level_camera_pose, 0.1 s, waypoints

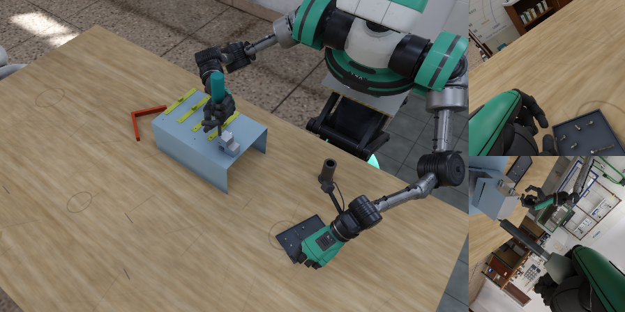R -74 717 666, -46 12 -88, 89 15 -44, 0, tips 16 49 121, 24 46 124, 5 37 119, -10 39 73, -22 37 71. L 182 968 436, -13 97 18, 81 0 59, 3, tips 18 -34 106, 18 -60 108, 6 -44 74, -10 -40 66, -22 -39 59. Base. Camera 1013, -1 78 62, 100 1 0
R481679416454512412589515456000t500500500i500500500m500500500r500500500l500500500 L545742359487597518581500559003t500500500i500500500m500500500r500500500l500500500 B500500500

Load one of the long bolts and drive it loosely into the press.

R481680416454512412588516456000t514528482i490475484m499494496r500501492l501502488 L545742359487597518581500559002t500500499r500501499l500499499
